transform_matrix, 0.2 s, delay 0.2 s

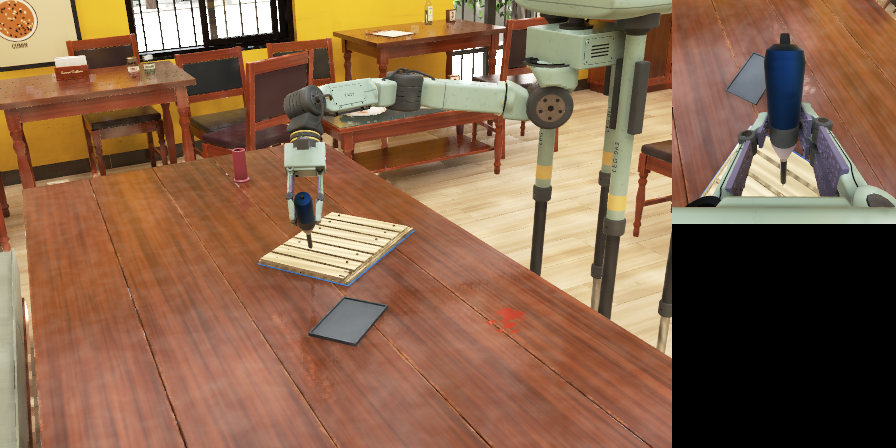R 939 131 154, 28 57 -77, 91 -42 2, 37. Base. Camera 1398 1373 690, -36 -85 -39, -91 41 -5
matrix: 0.315 0.907 0.280 0.939 0.702 -0.421 0.574 0.131 0.639 0.016 -0.769 0.154; gripper: 0.037
base: 0.000 0.000 0.000

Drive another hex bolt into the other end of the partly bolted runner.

matrix: 0.401 0.675 0.619 0.970 0.389 -0.738 0.552 0.045 0.829 0.019 -0.559 0.173; gripper: 0.020
